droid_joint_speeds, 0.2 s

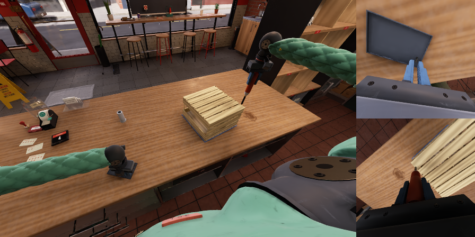R joints 38 89 -34 106 -89 94 -144, 608 -684 1123, -1 1 -100, 34 94 0, 30. L joints 66 47 -104 128 57 -77 -119, 489 130 795, -1 0 -100, -45 -90 0, 11. Torso joints 761. Base. Head -21 46. Camera 136 -34 1521, 64 -25 -72, -36 -93 0

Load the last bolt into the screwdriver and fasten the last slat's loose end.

[-0.02, 0.03, -0.01, 0.02, 0.02, -0.04, 0.00, 0.81, 0.00, 0.00, 0.00, 0.00, 0.00, 0.00, 0.00, 0.90, 0.000, 0.000, 0.000, 0.00, 0.00, 0.00]
